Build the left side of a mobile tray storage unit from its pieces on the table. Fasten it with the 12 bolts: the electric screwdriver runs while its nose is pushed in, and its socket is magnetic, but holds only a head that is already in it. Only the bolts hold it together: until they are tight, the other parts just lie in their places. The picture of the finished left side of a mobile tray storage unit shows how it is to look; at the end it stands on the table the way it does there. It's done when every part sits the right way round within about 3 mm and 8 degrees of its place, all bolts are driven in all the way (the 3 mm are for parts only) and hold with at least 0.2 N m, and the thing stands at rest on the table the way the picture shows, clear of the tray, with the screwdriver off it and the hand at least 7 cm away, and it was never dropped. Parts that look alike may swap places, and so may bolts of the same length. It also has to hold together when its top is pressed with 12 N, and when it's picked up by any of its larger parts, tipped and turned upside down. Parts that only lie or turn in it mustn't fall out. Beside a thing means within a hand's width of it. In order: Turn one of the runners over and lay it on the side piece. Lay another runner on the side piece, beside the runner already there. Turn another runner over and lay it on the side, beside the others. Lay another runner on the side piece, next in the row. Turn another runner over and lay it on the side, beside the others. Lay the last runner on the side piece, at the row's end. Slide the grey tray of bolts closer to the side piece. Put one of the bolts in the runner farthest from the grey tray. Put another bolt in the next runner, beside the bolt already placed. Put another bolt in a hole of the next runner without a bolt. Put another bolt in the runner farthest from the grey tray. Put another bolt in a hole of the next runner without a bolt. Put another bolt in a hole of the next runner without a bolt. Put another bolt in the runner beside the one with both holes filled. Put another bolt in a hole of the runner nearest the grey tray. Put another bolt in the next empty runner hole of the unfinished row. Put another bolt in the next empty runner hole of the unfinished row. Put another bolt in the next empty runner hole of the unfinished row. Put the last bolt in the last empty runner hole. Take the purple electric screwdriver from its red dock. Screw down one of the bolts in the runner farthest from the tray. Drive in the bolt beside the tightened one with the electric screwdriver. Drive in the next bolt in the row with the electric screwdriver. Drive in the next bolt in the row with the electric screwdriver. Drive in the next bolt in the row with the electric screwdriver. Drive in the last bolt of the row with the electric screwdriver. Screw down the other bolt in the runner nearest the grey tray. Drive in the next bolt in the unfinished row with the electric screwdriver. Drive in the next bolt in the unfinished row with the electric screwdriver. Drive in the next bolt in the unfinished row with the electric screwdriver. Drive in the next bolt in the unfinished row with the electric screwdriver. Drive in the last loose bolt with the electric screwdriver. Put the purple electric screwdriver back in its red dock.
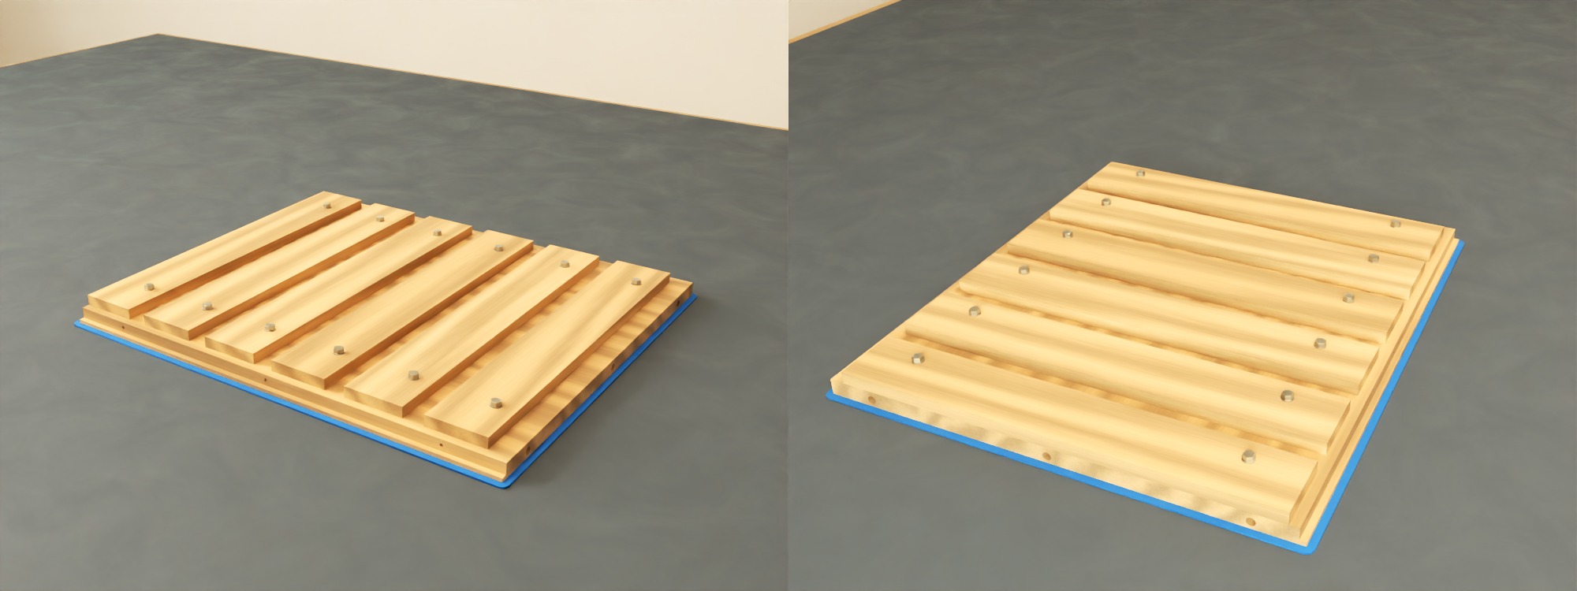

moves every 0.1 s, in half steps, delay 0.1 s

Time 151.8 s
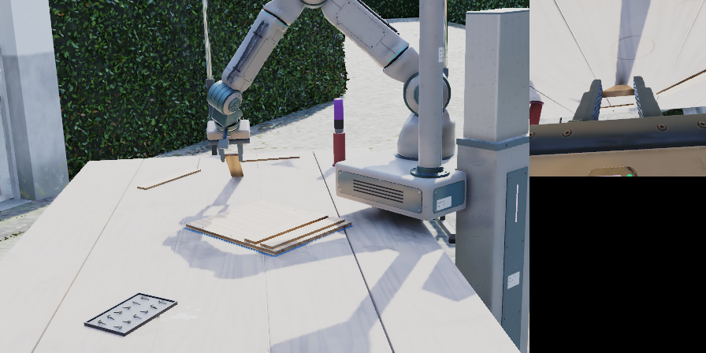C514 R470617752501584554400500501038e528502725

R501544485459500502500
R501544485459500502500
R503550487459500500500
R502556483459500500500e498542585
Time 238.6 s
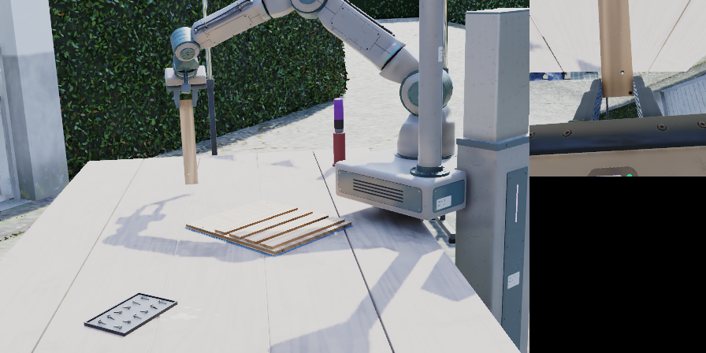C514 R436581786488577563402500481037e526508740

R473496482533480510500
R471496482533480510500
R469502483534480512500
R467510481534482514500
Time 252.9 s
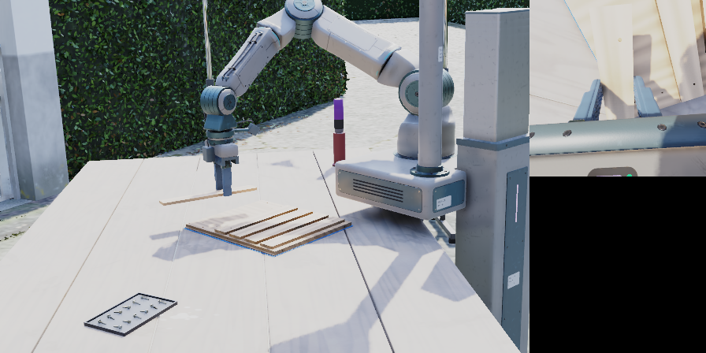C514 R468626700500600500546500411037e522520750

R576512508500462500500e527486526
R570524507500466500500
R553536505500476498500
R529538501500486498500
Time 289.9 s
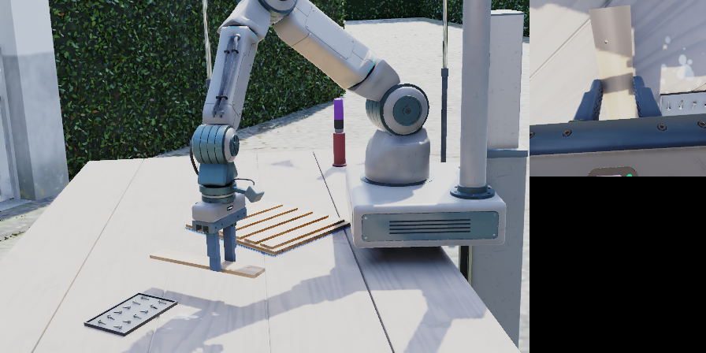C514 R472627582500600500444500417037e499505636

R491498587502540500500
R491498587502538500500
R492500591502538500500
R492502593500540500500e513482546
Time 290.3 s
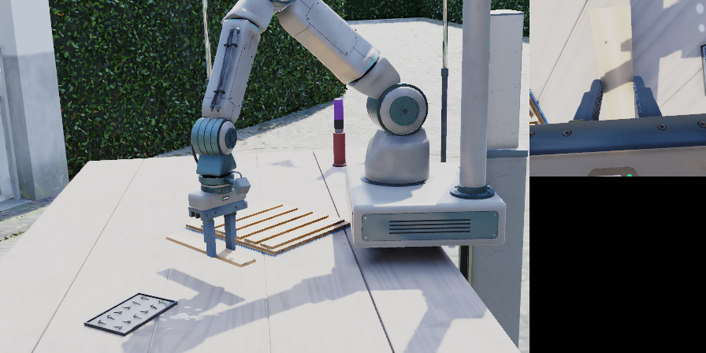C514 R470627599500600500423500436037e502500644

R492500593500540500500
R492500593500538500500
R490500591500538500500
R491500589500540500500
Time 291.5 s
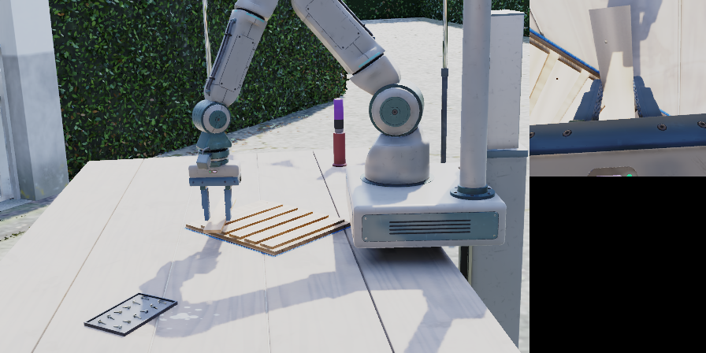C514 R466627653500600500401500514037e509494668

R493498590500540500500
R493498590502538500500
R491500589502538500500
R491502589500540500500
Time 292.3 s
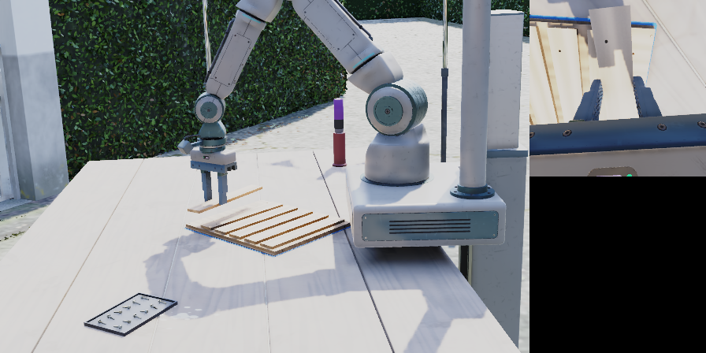C514 R462628689500600500422500563037e511496685

R499536529502514500500
R500526510
R500512502
hold
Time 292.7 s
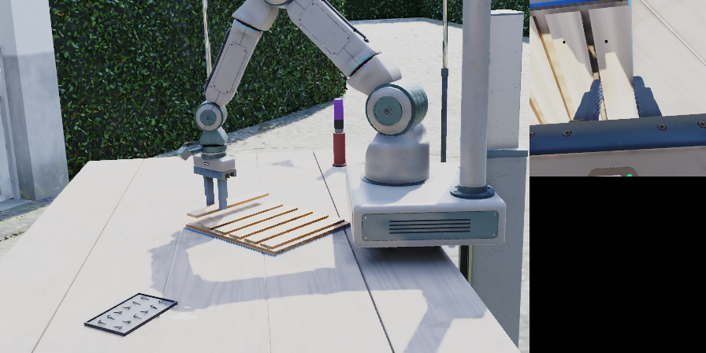C514 R462634697500600500430500572037e508501688

hold
hold
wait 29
R500504500
R500510498
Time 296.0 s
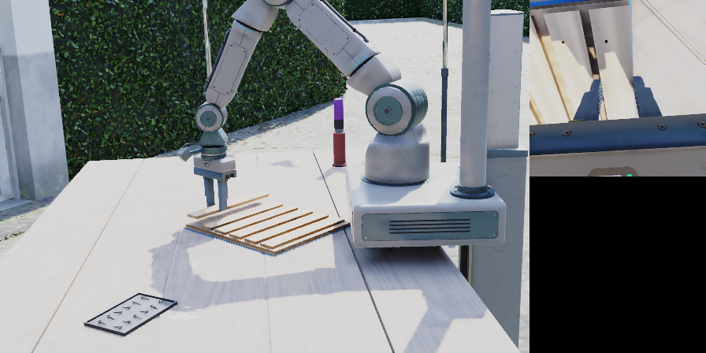C514 R462634697500600500430500572037e507501688

R498516499
R500518498
R500518500
R500512500
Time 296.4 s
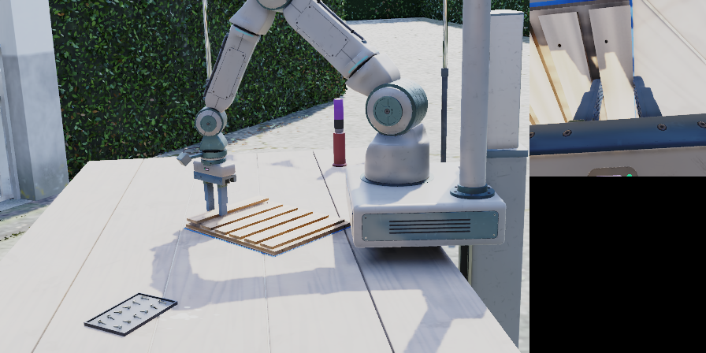C514 R462637696500600500430500572037e506502689

R498508500
R498504500498498500500
R499504502
R500502502
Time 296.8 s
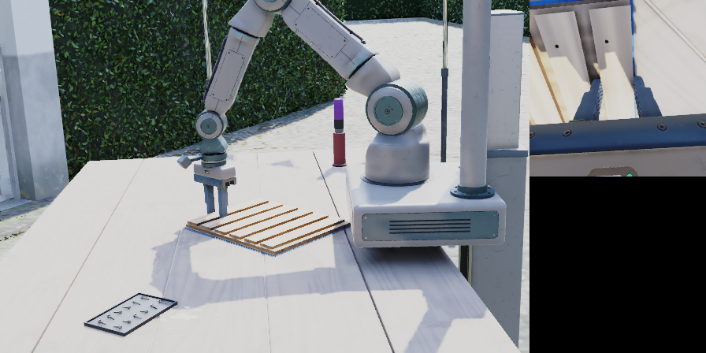C514 R462639697500600500430500571037e505504689

R502504500500500502500
hold
R501502498500502500500
R500504498500500498500
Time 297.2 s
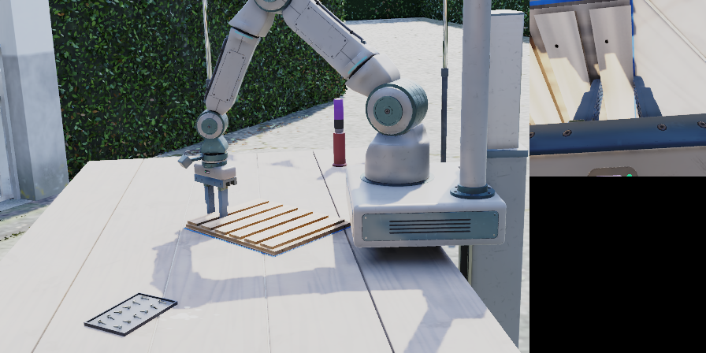C514 R462639697499600500430500572037e505504689

R498504500
hold
hold
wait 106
R500502500500500500514
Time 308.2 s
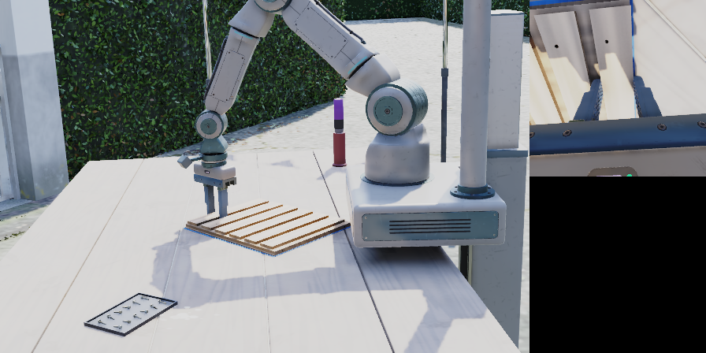C514 R462639697500600500430500572037e505504689

R500502500500500500506
R501498498
R503482495
R503458495500496500500
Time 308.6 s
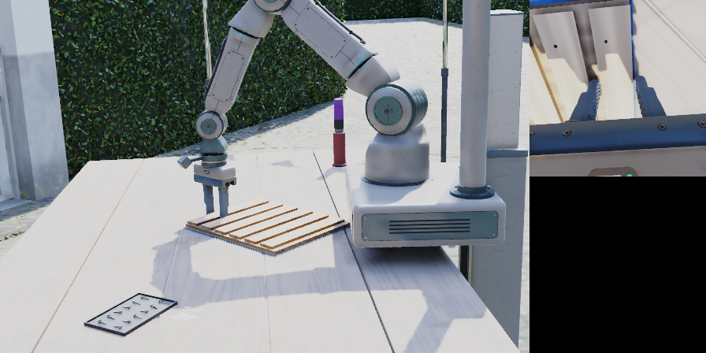C514 R462639697500600500430500572043e505504689

R502428485500490500500
R503408472500482500540
R508406457500472500540e562444474
R514416447500464500540
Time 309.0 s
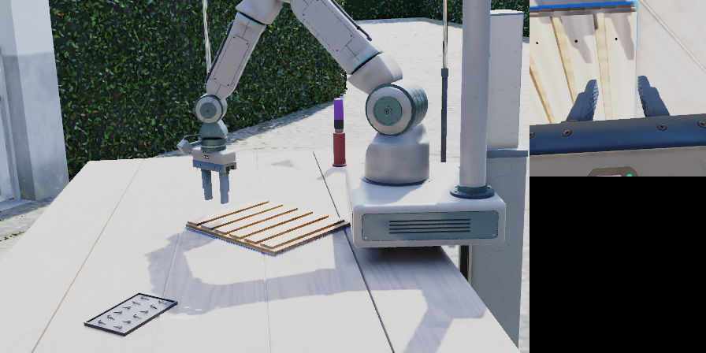C514 R462626694499600500426500567064e512496686

R517426444500460498527
R515430445500460498500
R515436443500460498500
R512438441500460500500
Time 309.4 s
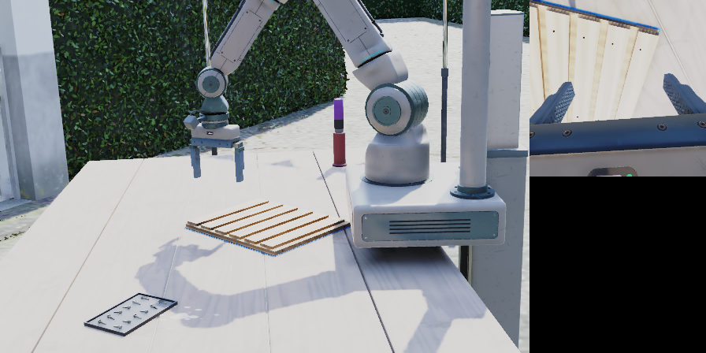C514 R465610683500600500411500545110e524486680

R512438439500460500500
R508438442500460500500
R509444444500458498500
R507448445498458499500
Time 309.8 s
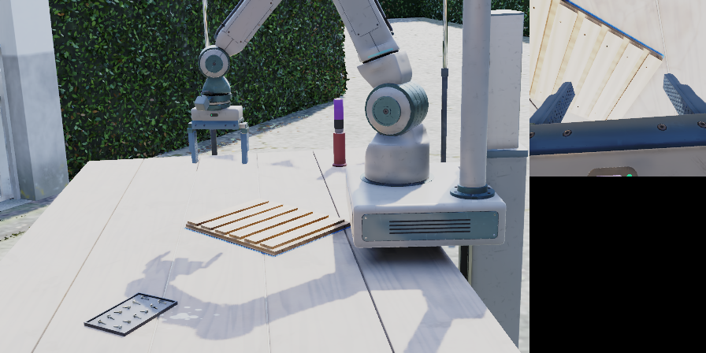C514 R468598671500600500402500519110e533480673

R506454443498460500500
R503458446500460500500
R503462444500460500500
R500464442500460500500
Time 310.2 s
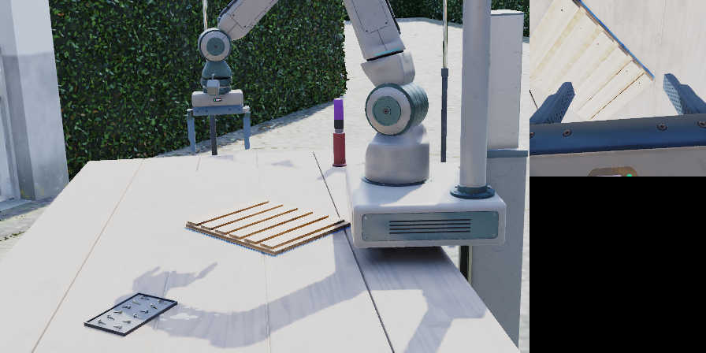C514 R469588660500600500401500490110e539477668

R501466444500460500500e509496494
R497470445500460498500
R495474446500460498500
R496478443500460500500
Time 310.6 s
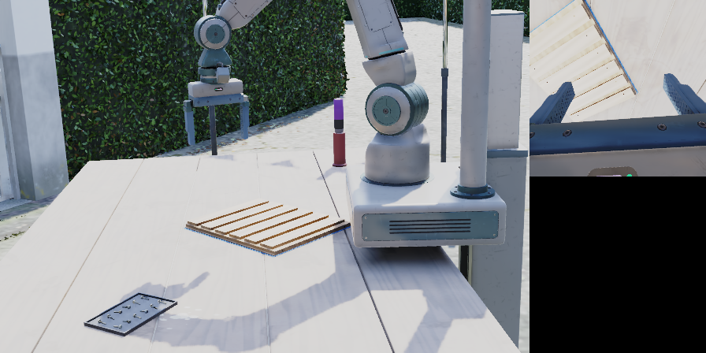C514 R469581649500600500407500462110e541476666

R496480441500460500500
R494484444498460500500
R490486445498458500500
R491490447500458500500
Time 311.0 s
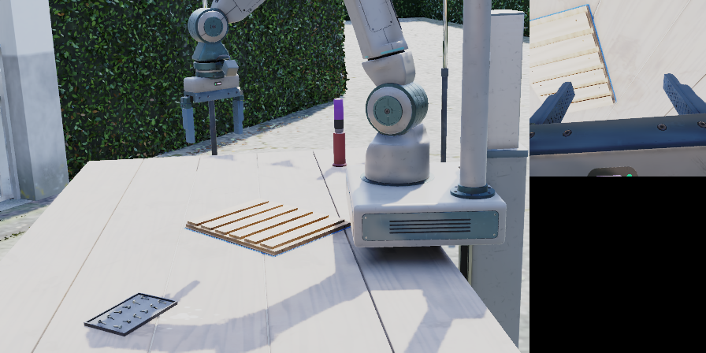C514 R468577638500600500422500438110e540477664

R489494447500460500500
R485502448500460500500
R485506448500460500500
R487510448500460500500
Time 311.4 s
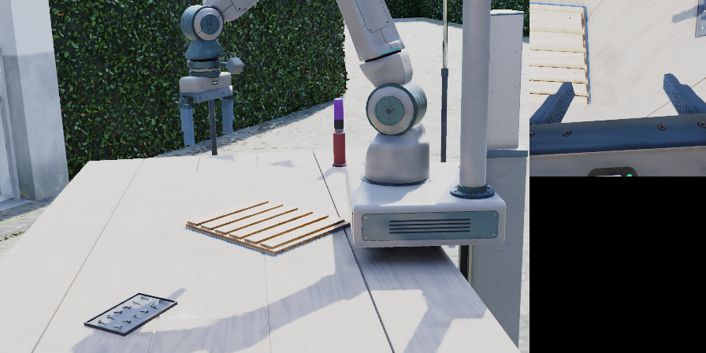C514 R465576627500600500443500418110e535478664

R485512448500460500500
R485516448500460500500
R483520447500460500500
R480522445498460500500
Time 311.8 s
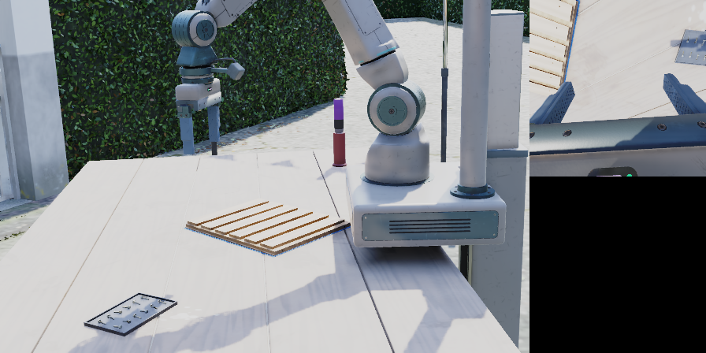C514 R462578616500600501468501405110e526482663

R481524447498460500500e444534497
R479528450500460500500
R480532451500460500500
R477534448500460500500
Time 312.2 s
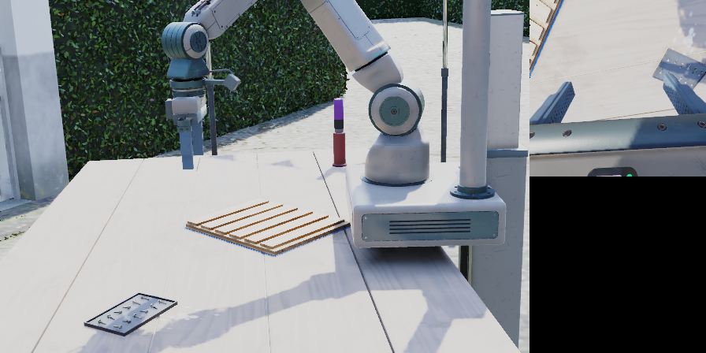C514 R458583606500600500496500400110e515489662

R476538446498458500500
R474542447500458500500
R471546449500460500500
R469548450500460502500
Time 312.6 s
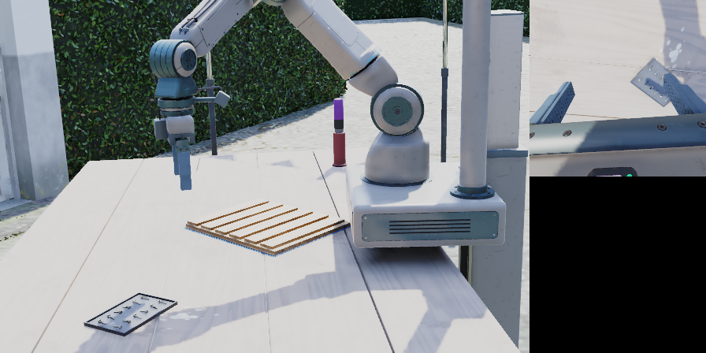C514 R453591595501600500525500403110e504497658

R470554452499460502500
R470558452498460500500
R467562450500460500500
R465564449500460500500e452574463
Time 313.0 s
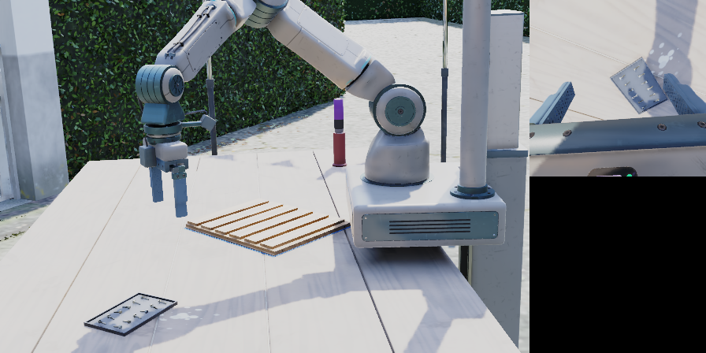C514 R447601585500600500551500414110e493508651

R465566451500460500500
R466568453498460500500
R469564456499462502500
R471558458499466502500
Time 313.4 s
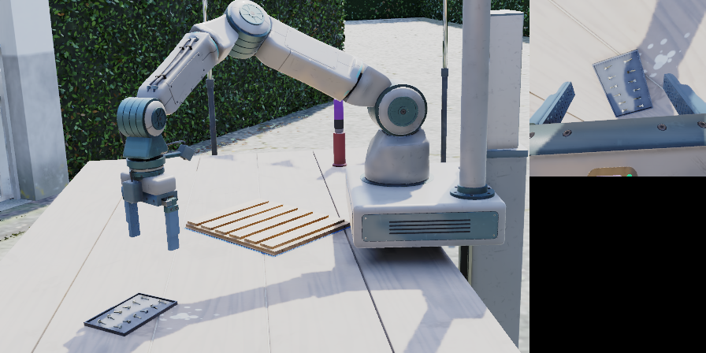C514 R440615575501600501573500431110e484523643

R478544468500474502500
R484532477500482500500
R493514487500490500500
R497504497
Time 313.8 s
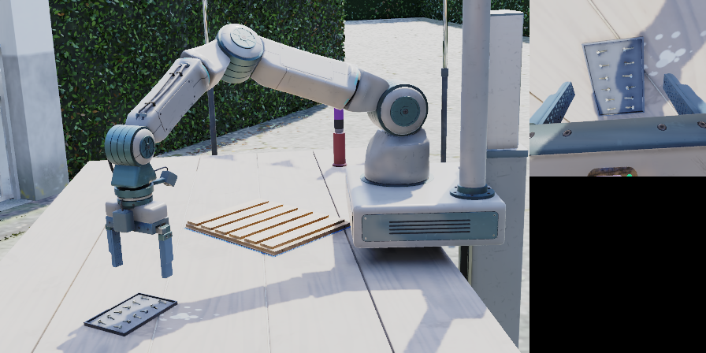C514 R435624567500600501585500447110e481534636

hold
hold
hold
R500500500
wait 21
R495508497
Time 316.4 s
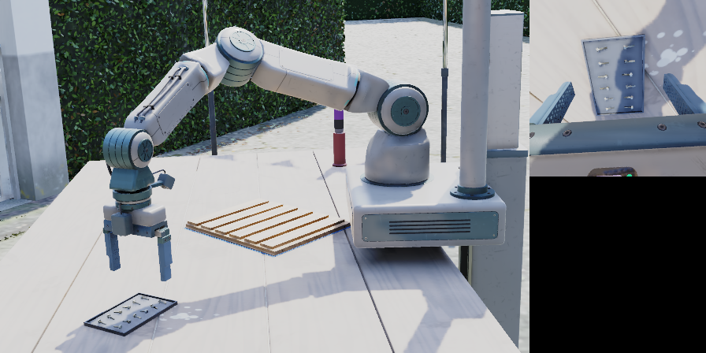C514 R435625567500600501586500448110e481535636

R489522488
R483542482
R479556474
R483558480e492554475
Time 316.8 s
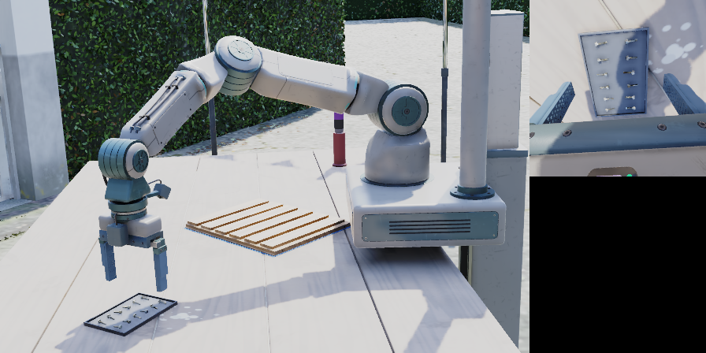C514 R432631564501600501586500448110e480539633

R490552486
R497540495499502502500
R501530498
R500518502
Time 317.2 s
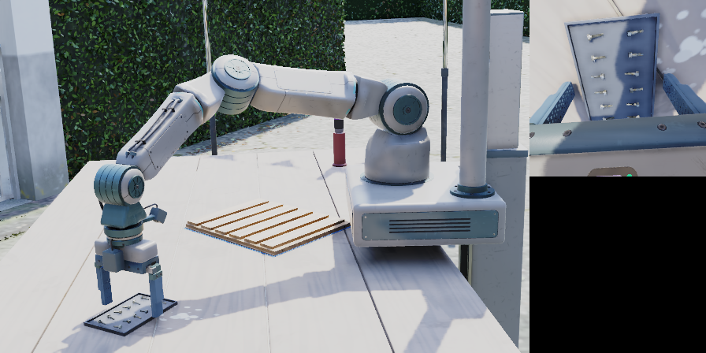C514 R431640561500600500585500448110e479548628

hold
R500502502
R500500500500498500460
R500500500500500500460
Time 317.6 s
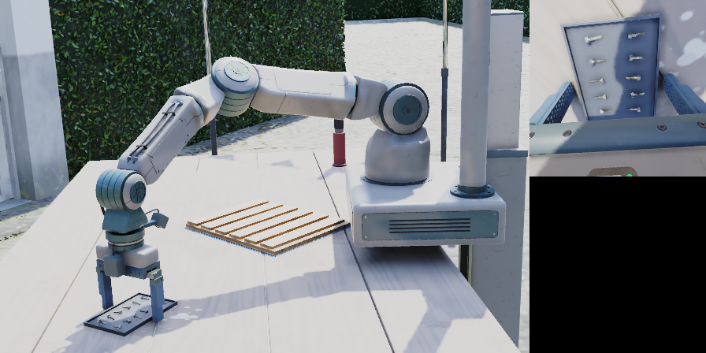C514 R431642562500600500585500447110e478549628

R500500500500500500460
R500500500500500500490
R500500500500500500490
R500500500500500500490
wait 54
R507500502
R518500506500502500500
R534500514500504500500
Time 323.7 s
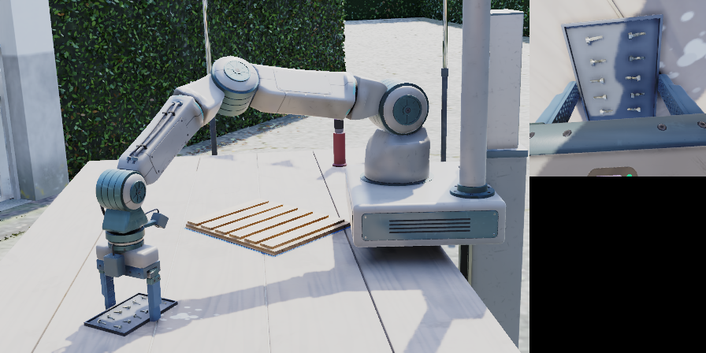C514 R431642562500600500585500448096e478549628

R553500524502504500500
R567500531501504498500e502458534
R572500534501504498500
R574500533501506498500
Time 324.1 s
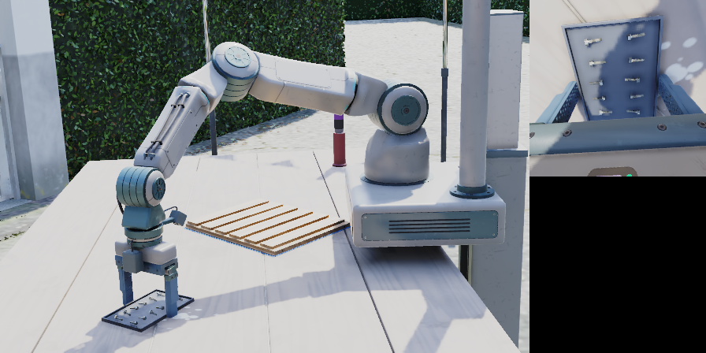C514 R439642566499600499583501445095e479542633

R576500533501506498500
R578500530501506498500
R574500531502506500500
R575500529501504498500e514462515
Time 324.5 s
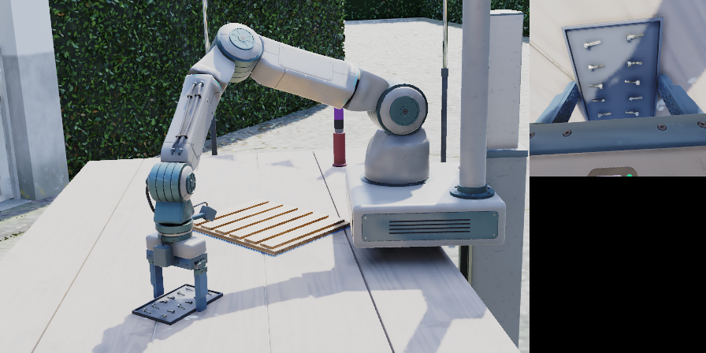C514 R453642572499600499581500441096e481533638

R575500529501504498500
R572502532504504499500
R574500531501506498500
R574500533501506498500
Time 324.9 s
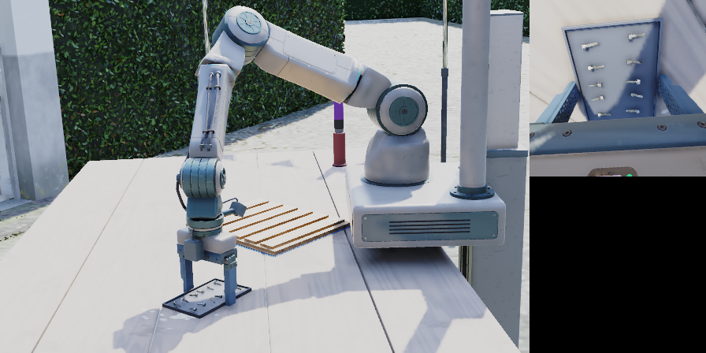C514 R466642578499600500579501438096e484525641

R572500534504504499500e519466502
R574498533501506498500
R572498532501506498500
R574498531502506500500
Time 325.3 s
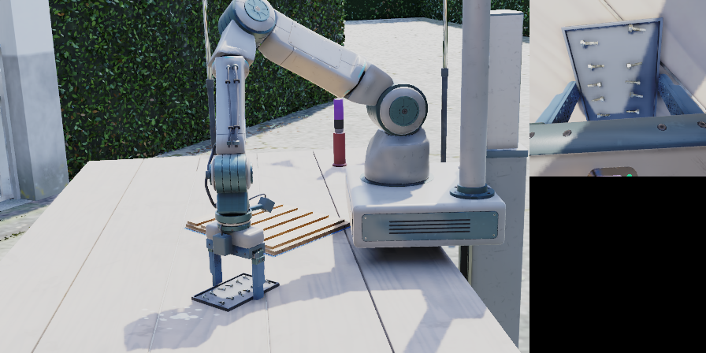C514 R479642583500600500576500435096e488518641

R574498531501506498500
R571498530500504498500
R574498531500504500500e528468487
R574498531502506500500
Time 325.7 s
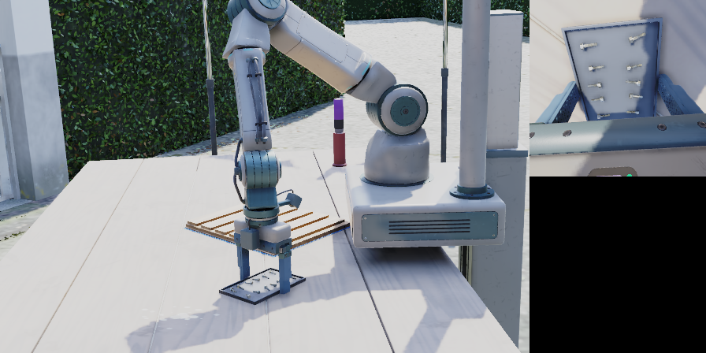C514 R493642589500600500573500432096e493511639

R574498531500506500500
R496500499502498501500
hold
hold
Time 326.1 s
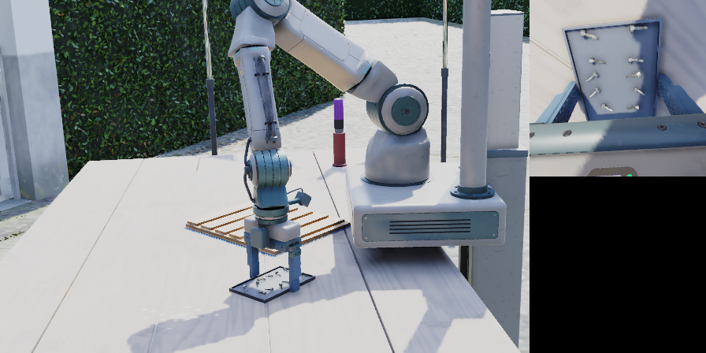C514 R496642590500600500573500431096e495509638

hold
hold
hold
hold
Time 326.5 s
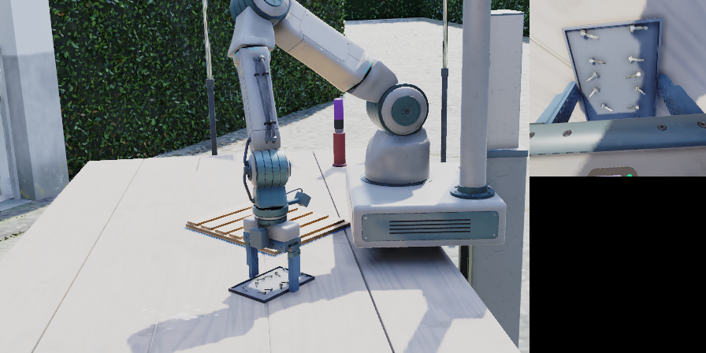C514 R495642590500600500573500431096e495509638

hold
hold
hold
hold
hold
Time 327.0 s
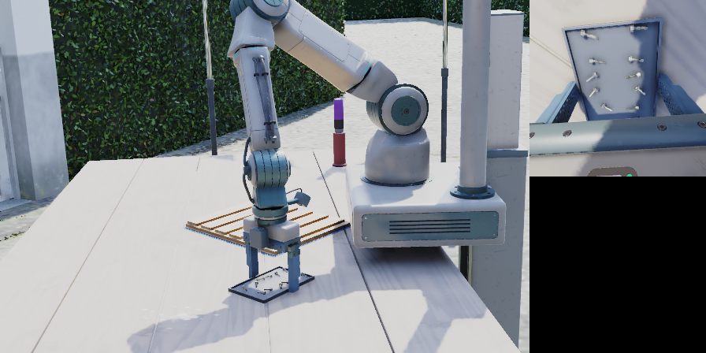C514 R495642590500600500573500431096e494509638

hold
hold
hold
hold
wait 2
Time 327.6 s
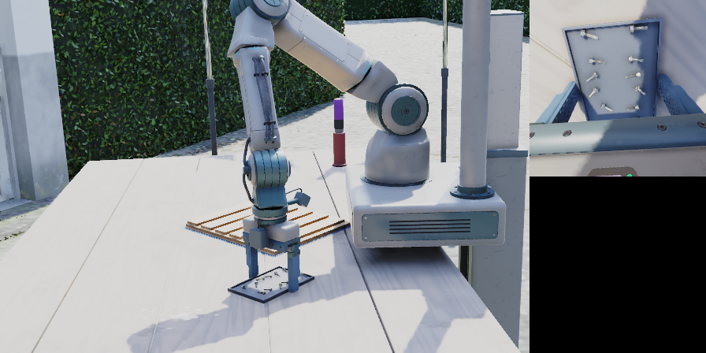C514 R495642590500600500573500431096e494509638

hold
hold
hold
hold
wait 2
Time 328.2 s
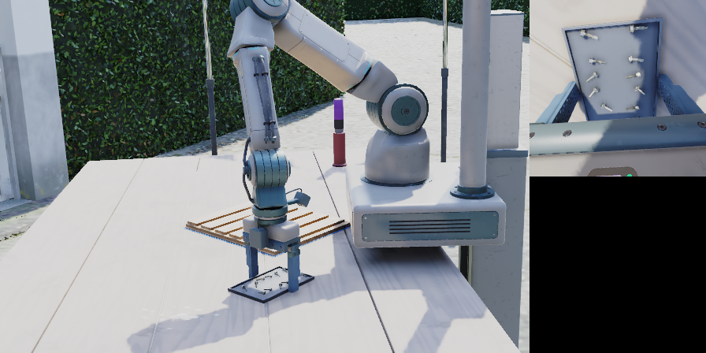C514 R495642590500600500573500431096e495509638

hold
hold
hold
hold
hold
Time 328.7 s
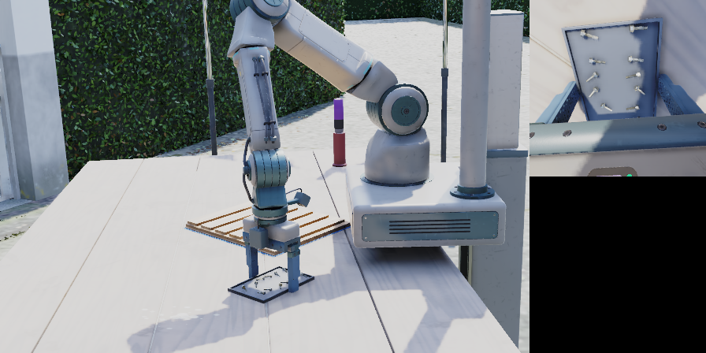C514 R495642590500600500573500431096e495509638

hold
hold
hold
hold
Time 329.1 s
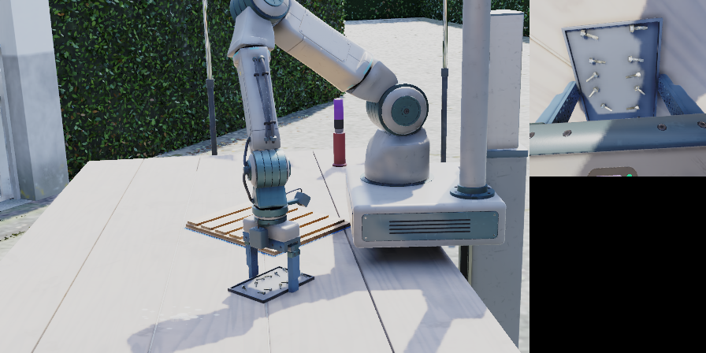C514 R495642590500600500573500431096e495509638

hold
hold
hold
hold
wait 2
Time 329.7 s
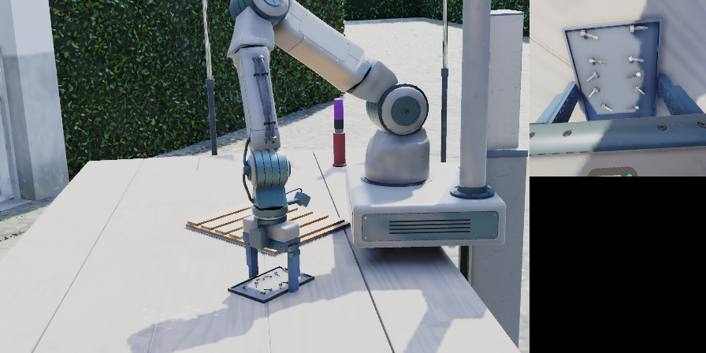C514 R495642590500600500573500431096e494509638

hold
hold
hold
hold
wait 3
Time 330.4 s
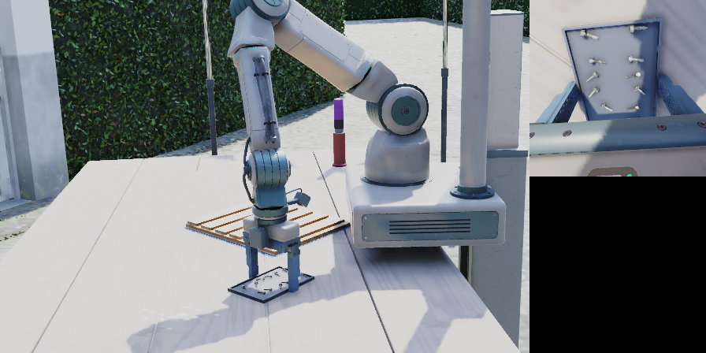C514 R495642590500600500573500431096e495509638

hold
hold
hold
hold
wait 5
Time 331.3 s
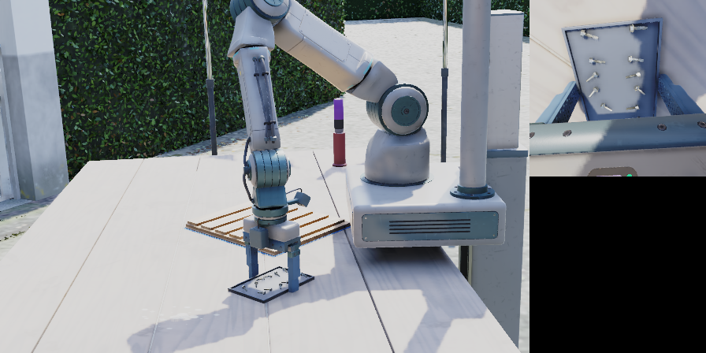C514 R495642590500600500573500431096e495509638

hold
hold
hold
hold
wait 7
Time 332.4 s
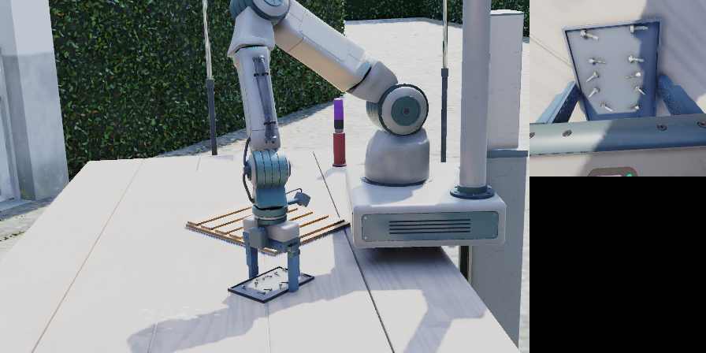C514 R495642590500600500573500431096e495509638

hold
hold
hold
hold
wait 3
